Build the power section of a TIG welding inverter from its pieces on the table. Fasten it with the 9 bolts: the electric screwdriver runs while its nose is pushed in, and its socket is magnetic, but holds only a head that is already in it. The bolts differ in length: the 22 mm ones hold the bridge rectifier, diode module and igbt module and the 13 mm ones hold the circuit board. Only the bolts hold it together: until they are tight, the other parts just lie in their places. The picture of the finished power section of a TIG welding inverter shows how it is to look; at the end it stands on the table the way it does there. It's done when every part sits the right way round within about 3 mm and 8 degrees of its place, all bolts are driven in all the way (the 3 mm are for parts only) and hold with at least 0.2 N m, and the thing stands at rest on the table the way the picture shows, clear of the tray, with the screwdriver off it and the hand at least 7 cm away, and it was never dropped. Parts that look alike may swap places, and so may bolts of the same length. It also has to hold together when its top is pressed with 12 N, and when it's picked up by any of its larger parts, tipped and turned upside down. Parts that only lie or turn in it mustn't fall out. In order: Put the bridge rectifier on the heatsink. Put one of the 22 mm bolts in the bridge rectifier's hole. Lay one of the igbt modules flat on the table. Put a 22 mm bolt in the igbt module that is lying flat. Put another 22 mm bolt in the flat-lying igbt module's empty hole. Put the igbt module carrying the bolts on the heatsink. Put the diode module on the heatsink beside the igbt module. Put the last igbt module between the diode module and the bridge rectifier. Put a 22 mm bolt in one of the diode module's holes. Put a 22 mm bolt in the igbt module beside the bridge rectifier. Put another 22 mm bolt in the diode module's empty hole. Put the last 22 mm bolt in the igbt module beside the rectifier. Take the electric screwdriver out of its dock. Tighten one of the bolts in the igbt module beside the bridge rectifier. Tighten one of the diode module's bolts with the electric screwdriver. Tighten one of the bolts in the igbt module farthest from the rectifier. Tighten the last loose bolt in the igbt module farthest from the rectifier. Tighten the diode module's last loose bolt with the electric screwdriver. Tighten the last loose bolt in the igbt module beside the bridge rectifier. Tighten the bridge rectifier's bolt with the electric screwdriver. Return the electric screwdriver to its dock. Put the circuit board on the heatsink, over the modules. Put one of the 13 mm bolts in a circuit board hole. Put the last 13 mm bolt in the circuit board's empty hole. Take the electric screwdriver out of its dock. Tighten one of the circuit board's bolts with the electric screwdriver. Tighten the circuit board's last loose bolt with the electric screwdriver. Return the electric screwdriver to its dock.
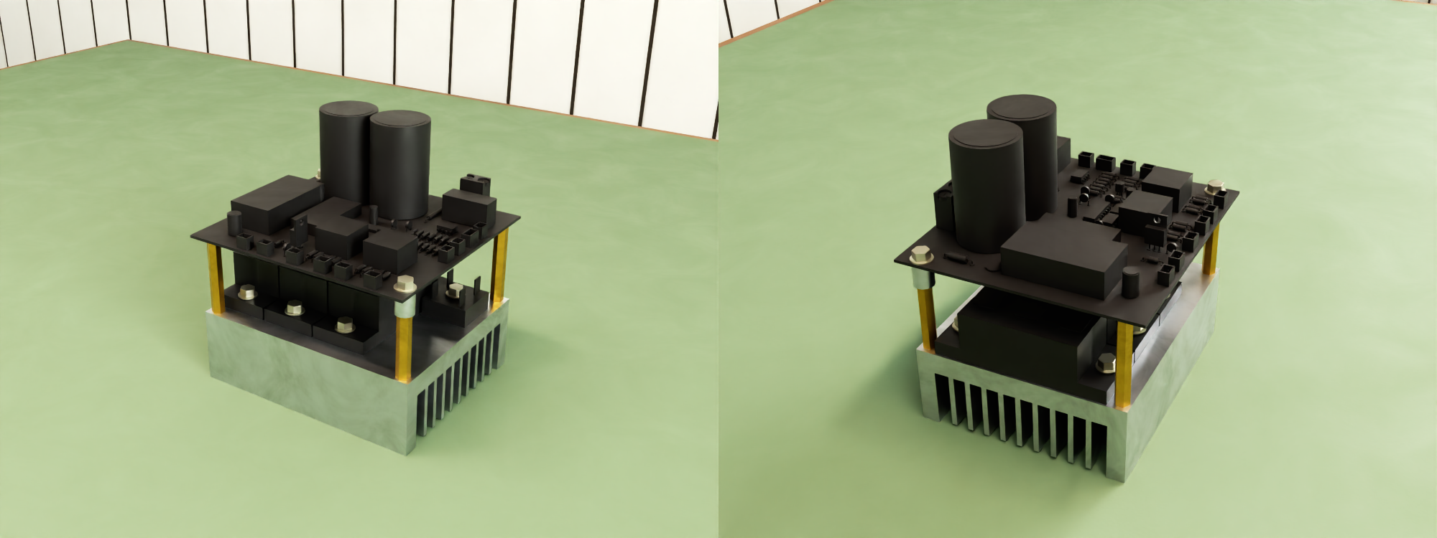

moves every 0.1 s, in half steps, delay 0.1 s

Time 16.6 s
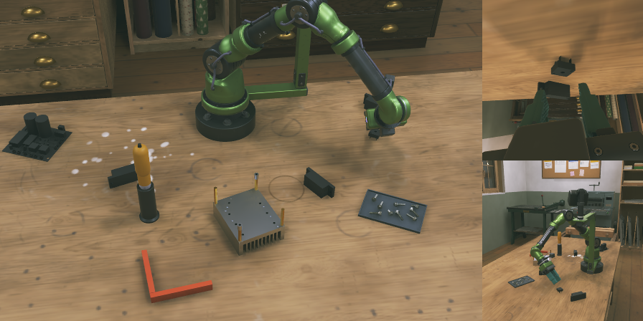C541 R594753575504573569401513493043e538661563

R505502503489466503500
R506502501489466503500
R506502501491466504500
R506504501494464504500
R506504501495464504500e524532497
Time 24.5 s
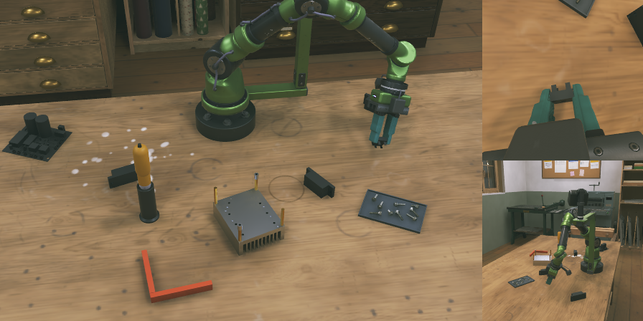C541 R592756559483588455407471479028e541660572

R499504484475512478500e500498504
R499506484476512476500e504504497
R498510481476512476500e506508492
R499512484478510477500e509512491
R499514488482508482500
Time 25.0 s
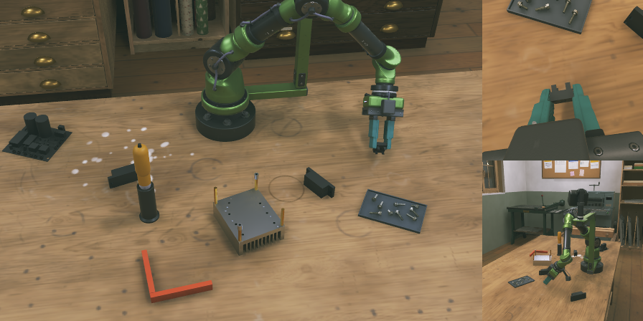C541 R592758554494578437401489495028e542660572

R498518490489506487500e513516496
R498522495493502492500
R499522497e512520486
R500518500498500499500
R500514500
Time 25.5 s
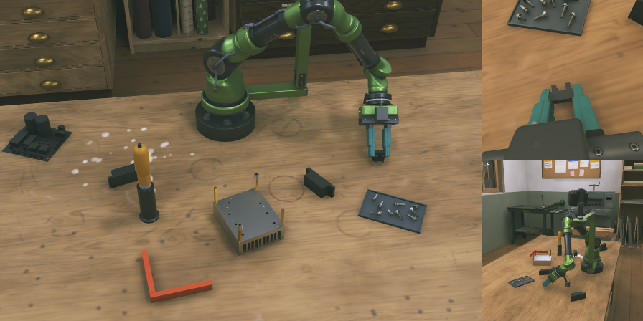C541 R592763552500571430400500500028e545664570

R500508500e505510491
R500504500
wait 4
R500502500500500500514
R500502500500500500511
hold
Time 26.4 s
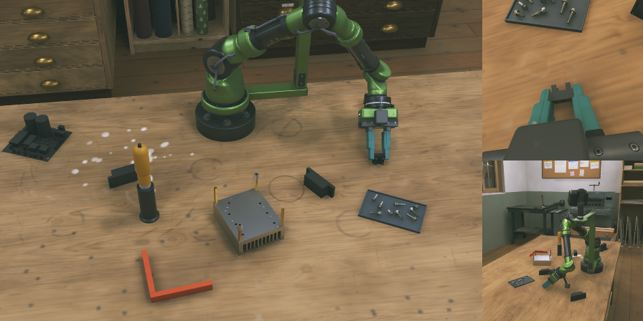C541 R592765552500571429400500500028e546666568

hold
hold
hold
hold
R499494502
R500490504
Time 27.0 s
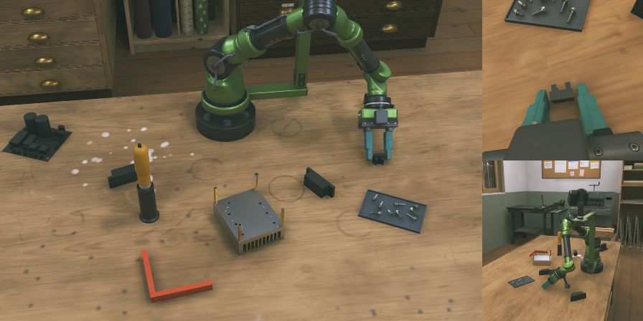C541 R592765552500571429400500500039e546667568

R501482512
R500474518
R501476516
R501484512
hold
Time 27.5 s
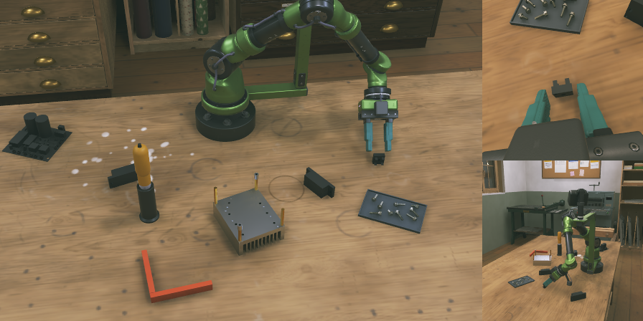C541 R592760555500571430400500500039e544664570

hold
R500500500
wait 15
R500498500502500501500
R501494498506500501500
R501490498512500499504
R500484496519500498500
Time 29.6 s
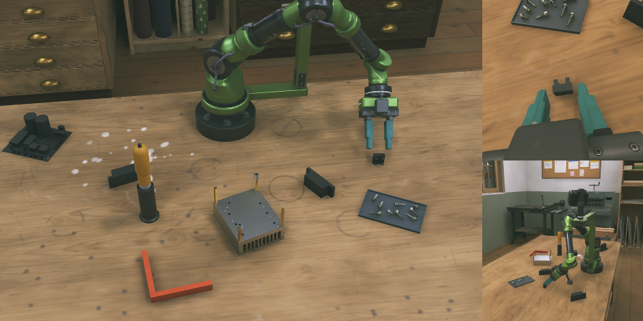C541 R592759556500572431400499500039e543662570

R500482496527500500500
R501480494531502500500
R499482493534502499500
R499486493536500500500
R499488493536500500500
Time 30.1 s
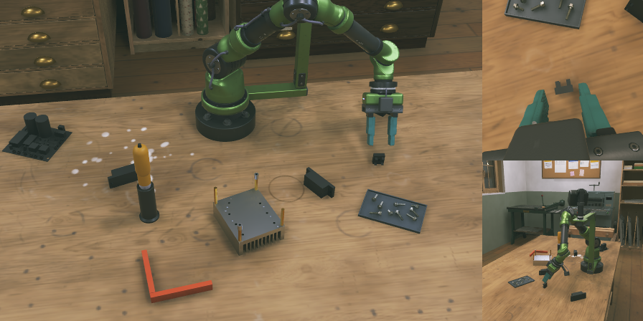C541 R592754554499587451400500501043e533658563

R499492493536500500500
R501496494536500500500
R501498494534500499500
R501498494534500499500e475524451
R500500496536500500500
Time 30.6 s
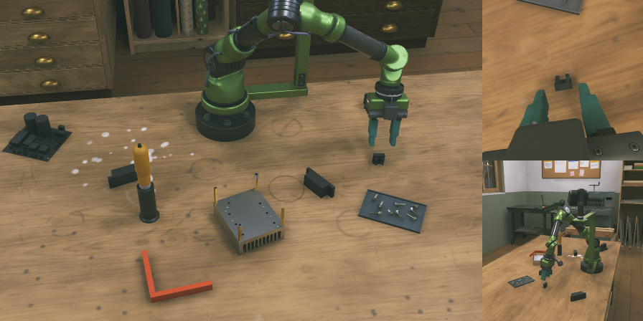C541 R592752553499598482400499500043e524659552

R498500495537500499500
R498500495537500499500
R500500496536500500500
R500500496536500500500
R499502493534500499500
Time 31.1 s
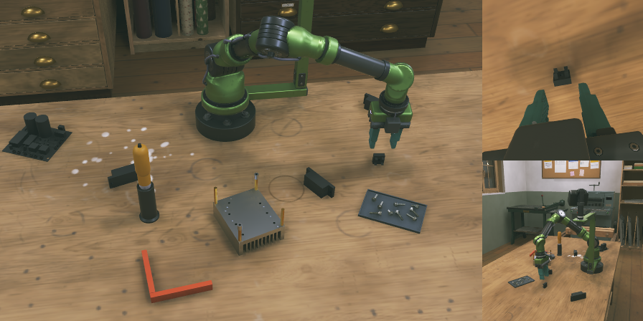C541 R592752551499599517400499500043e519668540

R499504493534500499500
R500504496536500500500
R499504493536500500500
R499506493534500499500e499556470
R499510493534500499500
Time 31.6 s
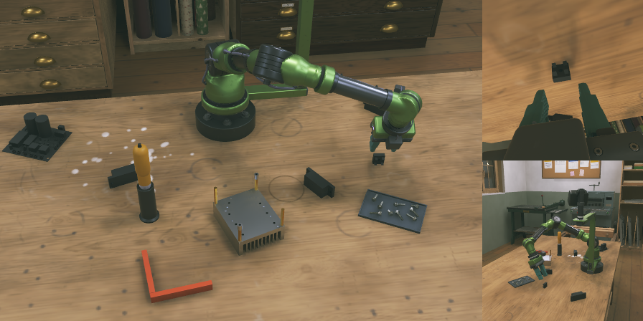C541 R592752550500588548400500500043e518680531

R501514494536500500500
R499518493536500500500
R500520496534500499500
R500520496530500499500
R500518496522500500500
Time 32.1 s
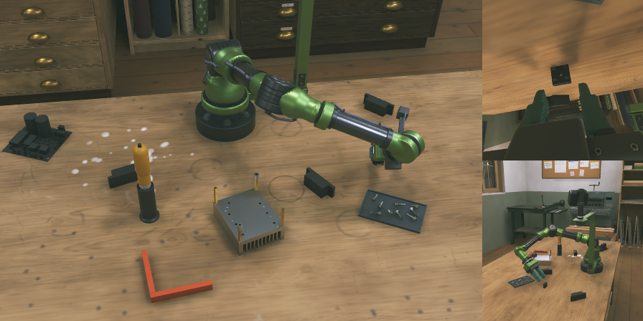C541 R592756548500567574400500500043e520696526

R500512496515500501500
R499506497509500500500
R500504500
hold
hold
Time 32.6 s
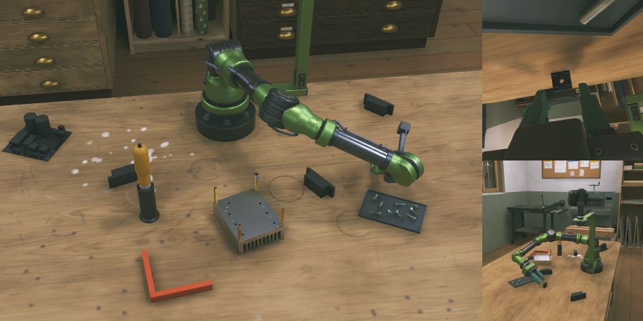C541 R592759547500557582400500500043e522703525

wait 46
R500502500
R501508503
R500514509
R499520515500498500500
R498522517
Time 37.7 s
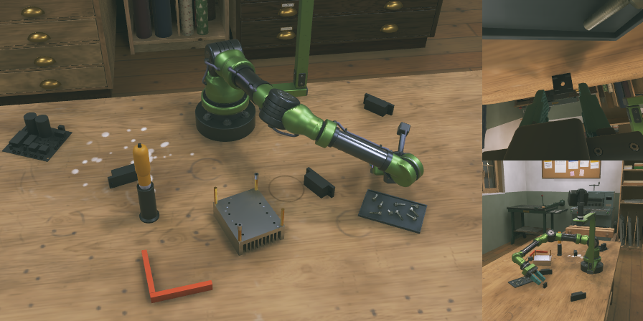C541 R592761548500557582400500500043e522704525

R501516516
R502508510
R500504504
hold
hold
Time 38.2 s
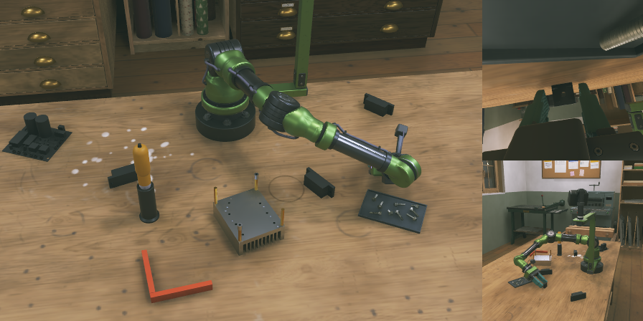C541 R592764551499557582400500499043e523705525

R500500500500500500472
hold
hold
hold
hold
hold
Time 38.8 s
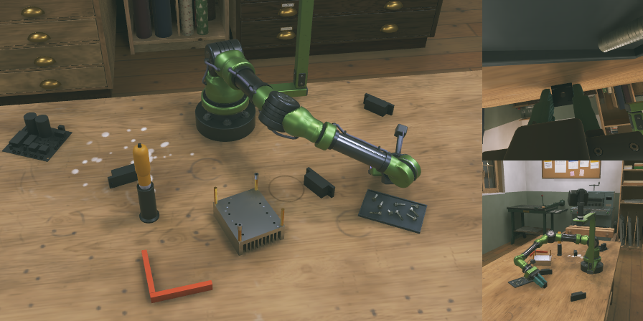C541 R592764551499557582400500499028e522705525

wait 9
R500496500
R500492500
R500484500497500501500
R502478501493500501500e494484499
R501476503488500501500
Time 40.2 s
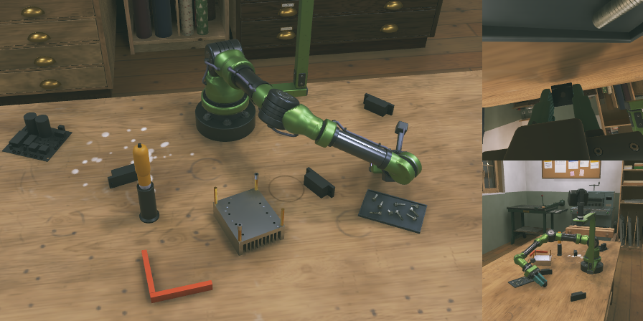C541 R592762551499558581400499499028e522704525

R501476503480500499500
R499480502473500500500
R502488501469500500500
R502494501466500501500
R499496502466500501500
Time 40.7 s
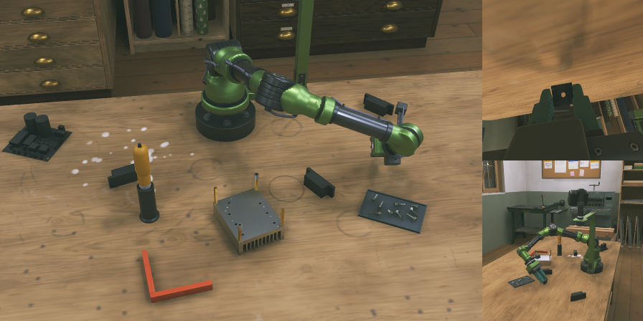C541 R592757552499575566400499499028e520693527

R499498502464500500500
R499500502464500500500
R499500502466500501500e500456522
R500500500466500501500
R500498500464500500500
